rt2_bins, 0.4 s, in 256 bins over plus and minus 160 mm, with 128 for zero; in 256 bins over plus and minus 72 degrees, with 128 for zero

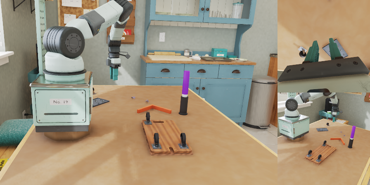R 214 497 133, 1 -1 -100, 36 -93 1, 32. Camera 144 -1026 453, 14 95 -26, 99 -14 4

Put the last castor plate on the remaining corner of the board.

0 70 171 118 128 129 158 167
